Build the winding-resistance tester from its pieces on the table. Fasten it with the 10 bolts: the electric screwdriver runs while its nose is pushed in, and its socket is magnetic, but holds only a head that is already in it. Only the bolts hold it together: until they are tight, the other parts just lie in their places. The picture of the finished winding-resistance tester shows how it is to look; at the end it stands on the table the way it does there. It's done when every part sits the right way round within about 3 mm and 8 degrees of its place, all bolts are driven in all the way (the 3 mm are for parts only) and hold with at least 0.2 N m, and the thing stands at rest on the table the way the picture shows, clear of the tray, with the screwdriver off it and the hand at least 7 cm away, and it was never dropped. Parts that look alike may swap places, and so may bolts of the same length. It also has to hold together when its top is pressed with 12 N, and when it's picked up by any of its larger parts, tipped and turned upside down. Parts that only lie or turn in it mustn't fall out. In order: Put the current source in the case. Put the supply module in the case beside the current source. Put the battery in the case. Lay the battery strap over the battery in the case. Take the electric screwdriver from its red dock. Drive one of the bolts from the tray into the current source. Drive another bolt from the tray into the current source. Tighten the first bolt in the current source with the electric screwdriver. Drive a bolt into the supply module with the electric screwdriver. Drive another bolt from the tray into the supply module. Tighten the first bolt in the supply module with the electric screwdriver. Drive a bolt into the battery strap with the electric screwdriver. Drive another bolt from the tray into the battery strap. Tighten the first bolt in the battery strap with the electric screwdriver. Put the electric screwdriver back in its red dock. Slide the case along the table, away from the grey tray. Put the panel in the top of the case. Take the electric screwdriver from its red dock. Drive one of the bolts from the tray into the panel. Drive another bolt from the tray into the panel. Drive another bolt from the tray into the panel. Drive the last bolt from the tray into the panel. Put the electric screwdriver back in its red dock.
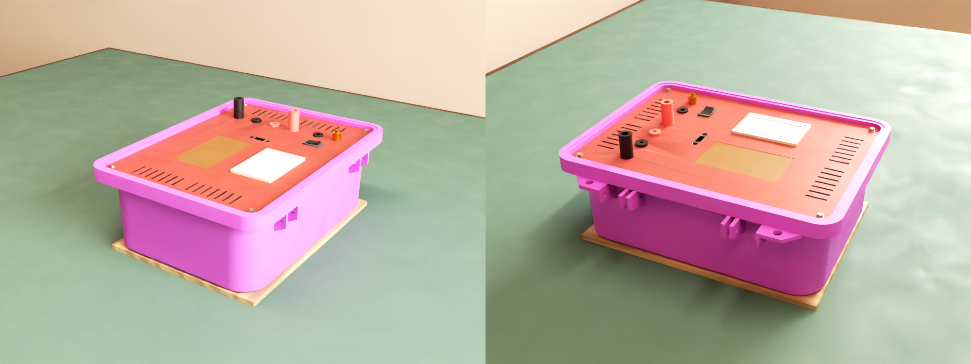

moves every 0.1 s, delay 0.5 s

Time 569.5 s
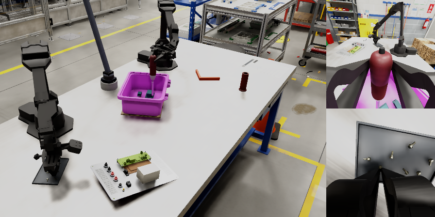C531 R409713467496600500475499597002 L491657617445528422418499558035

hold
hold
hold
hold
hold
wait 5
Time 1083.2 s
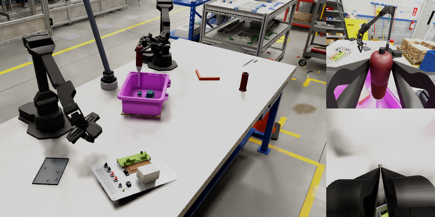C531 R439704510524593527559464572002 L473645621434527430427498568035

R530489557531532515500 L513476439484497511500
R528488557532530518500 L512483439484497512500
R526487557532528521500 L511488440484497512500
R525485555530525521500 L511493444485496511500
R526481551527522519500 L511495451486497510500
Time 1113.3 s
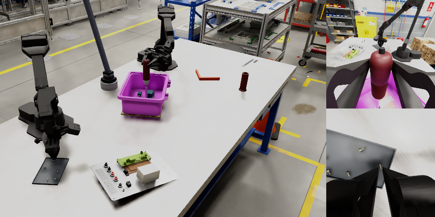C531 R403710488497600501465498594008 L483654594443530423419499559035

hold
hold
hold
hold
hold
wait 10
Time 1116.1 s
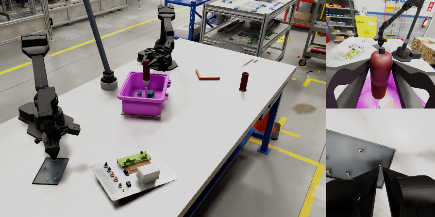C531 R403710488497600501465498594008 L483654594443530423419499559035

hold
hold
hold
hold
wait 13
R500499498499498500500
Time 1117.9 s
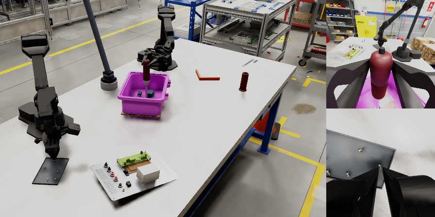C531 R403710488497600501465498594008 L484654594443530423419499559035

R501500499499493500500
R501502500500488500500
R502503501500484500500
R502503501500485501500
hold
R502501500499494500500
hold
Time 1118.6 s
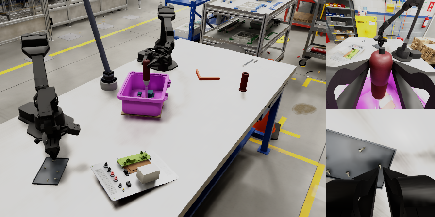C531 R403710488497600501464498593008 L484654594443530423419499559035

hold
hold
hold
hold
hold
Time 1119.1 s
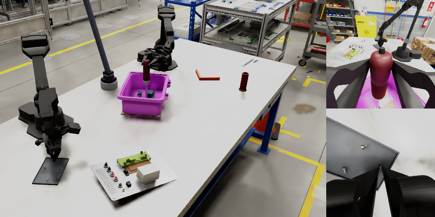C531 R403711488496600501450497587008 L484654594443530423419499559035

R502500499 L501482500
R502501498 L500480500496500501500
R502503497 L500478500
R503504495 L499475501495500501500
R503503495 L499474501
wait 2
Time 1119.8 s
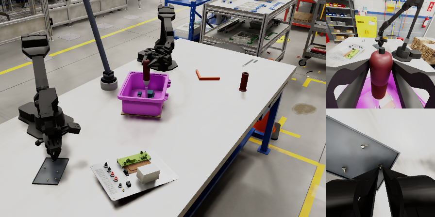C531 R403711488496600500449498586008 L484654594443530423419499559035

hold
hold
hold
hold
hold
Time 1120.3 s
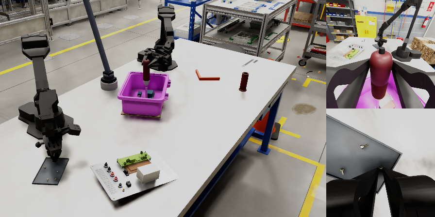C531 R403713488496600501449497586007 L483654594443531424419499559035

R502499496499499500493
hold
hold
hold
hold
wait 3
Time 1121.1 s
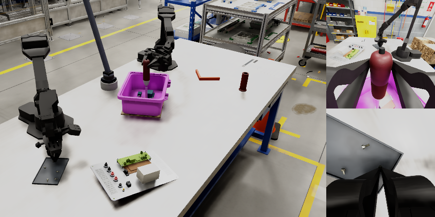C531 R403713487496600501449497586002 L483654594443531424419499559035

hold
hold
hold
hold
hold
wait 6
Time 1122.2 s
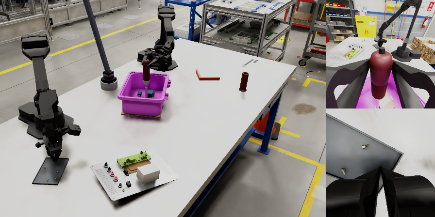C531 R403713487496600501449497586002 L483654594443531424419499559035

hold
hold
hold
hold
hold
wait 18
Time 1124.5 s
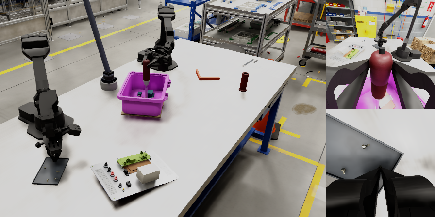C531 R403713487496600501449497586002 L483654594443531424420499559035

hold
hold
hold
hold
hold
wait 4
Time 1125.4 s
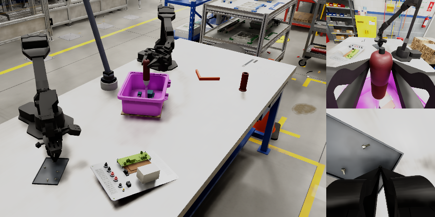C531 R403713487496600501449497586002 L483654594443531424420499559035

hold
hold
hold
hold
hold
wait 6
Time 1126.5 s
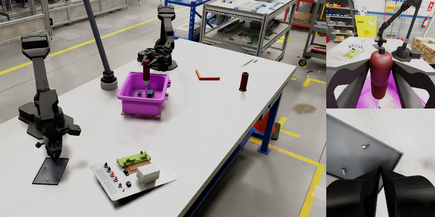C531 R403713487496600501448497586002 L483654594443531424420499559035

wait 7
L499477501
L499482502
L499487503
L499493504
L499493503
L499490502
hold
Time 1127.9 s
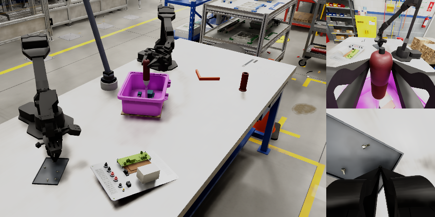C531 R403713487496600501448497586002 L483654594443530423420499559035

hold
hold
hold
hold
hold
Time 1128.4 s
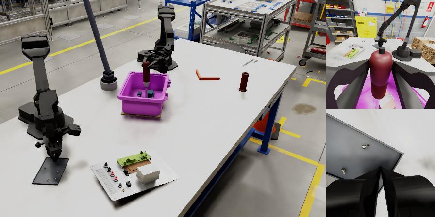C531 R403713487496600501448497586002 L483657595443529423420500559035

hold
hold
hold
hold
hold
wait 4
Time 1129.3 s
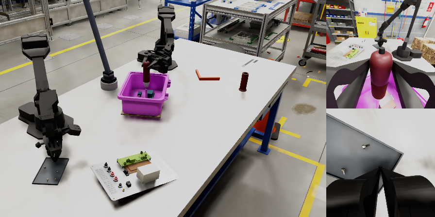C531 R403713487496600501448497586002 L483657595443529423420500559035

hold
hold
hold
hold
hold
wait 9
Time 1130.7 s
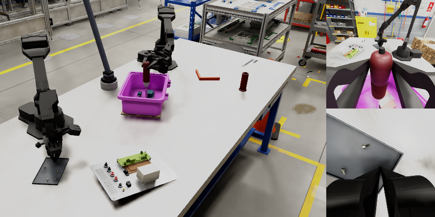C531 R403713487496600501448497586002 L483657595443529423420500559035

hold
hold
hold
hold
hold
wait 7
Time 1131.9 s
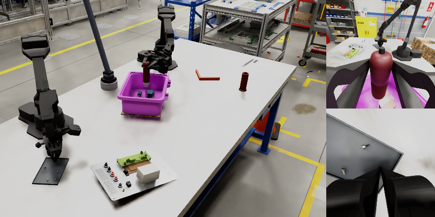C531 R403713487495600501448497586002 L483657595443529423420500559035

hold
hold
hold
hold
hold
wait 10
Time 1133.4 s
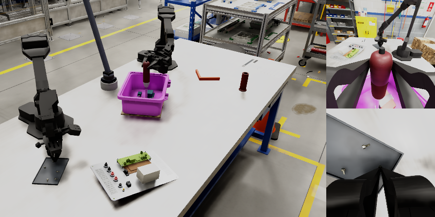C531 R403713487495600501448497586002 L483657595443530423420500559035

hold
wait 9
L499483500
L500486501
L500490501
L500491501
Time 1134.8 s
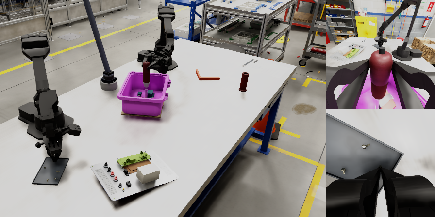C531 R403713487495600501448497586002 L483657595443530423420499559035

hold
hold
hold
hold
hold
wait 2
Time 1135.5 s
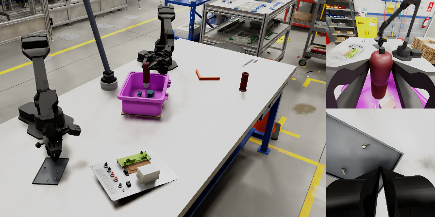C531 R403713487495600501448497586002 L483658596443529423420500559035

hold
hold
L500487500
hold
L500487499
hold
hold
L500487500
L499488501
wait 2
L499487500
L499486499
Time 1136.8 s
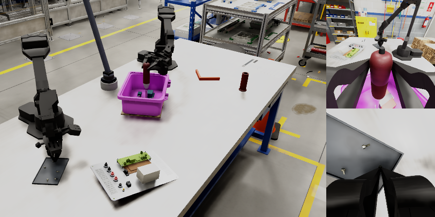C531 R403713487495600501448497586002 L483659596443529423420500559035

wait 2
L498485499
L496485499
L496486498
L496487498
hold
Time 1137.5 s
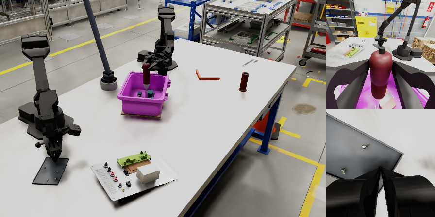C531 R403713487495600501448497586002 L483660596443529423419500559035

hold
hold
hold
hold
hold
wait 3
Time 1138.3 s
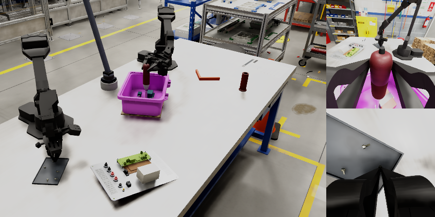C531 R403713487495600501448497586002 L483661596443529423419500559035

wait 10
L497483497
L497480495
L498478493
hold
hold
hold
hold
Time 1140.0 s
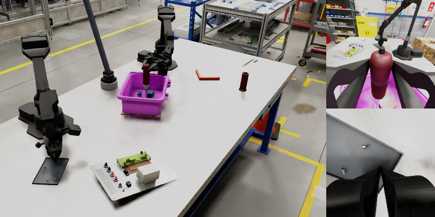C531 R403713487495600501448497586002 L483661595443529423419499559035

hold
hold
hold
hold
hold
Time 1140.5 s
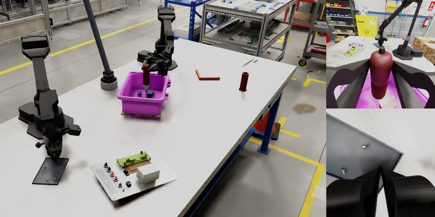C531 R403713487495600501448497586002 L483661594443530423419499559035

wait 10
L499479499
L500480500
L501480501
L502481502
L503482503
L504483504
hold
hold
hold
hold
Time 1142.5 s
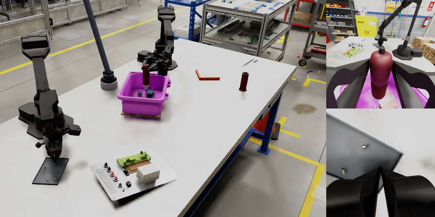C531 R403713487495600501448497586002 L483660595443530423420499560035

hold
hold
hold
hold
hold
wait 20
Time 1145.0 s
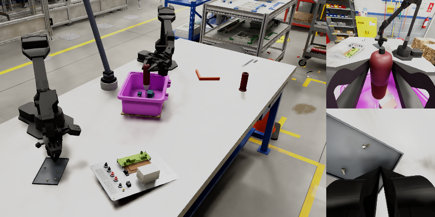C531 R403713487495600501448497586002 L484661595443529423420499559035

hold
hold
hold
hold
hold
hold
hold
hold
hold
hold
hold
hold
hold
hold
hold
hold
hold
hold
hold
hold
hold
hold
hold
hold
hold
hold
hold
hold
hold
hold
hold
hold
hold
hold
hold
hold
hold
hold
L502483502
L502484501
hold
L502485501
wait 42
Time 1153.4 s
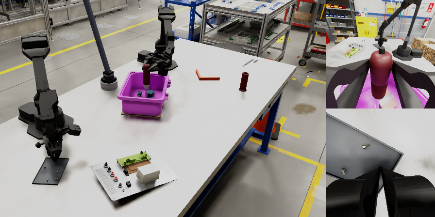C531 R403713487495600501448497585002 L484661595443529423420499559035

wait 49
L502486501
hold
L502487502
L502488502
L503488503
L503489503
L503489503
L503490503
L503491503
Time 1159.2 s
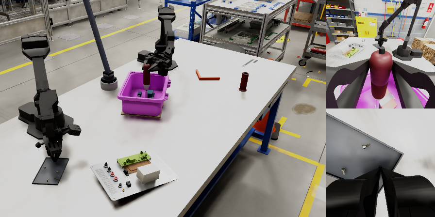C531 R403713487495600501448497585002 L484661595443529423420499559035

L503491503
L503491503
L503492503
hold
hold
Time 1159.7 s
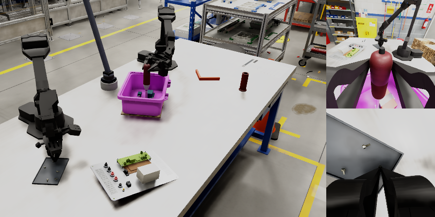C531 R403713487495600501448497585002 L484661595443528423420499559035

hold
hold
hold
hold
hold
hold
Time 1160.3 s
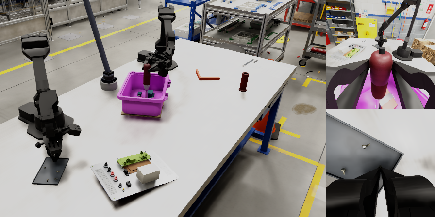C531 R403713487495600501448497585002 L484661596443527423420499559035

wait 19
L503493502
hold
L502494502
L502494503
hold
L502494503
L502494502
hold
hold
hold
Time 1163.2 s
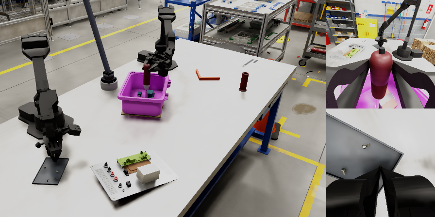C531 R403713487495600501448497585002 L484661596443527423420499559035

hold
hold
hold
hold
hold
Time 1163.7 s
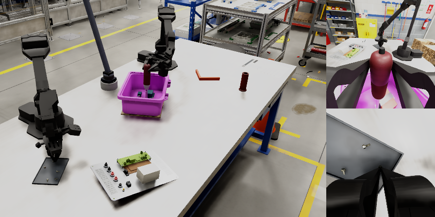C531 R403713487495600501448497585002 L484661596443527423420499559035

hold
hold
L501492501
L500489498
L498485496
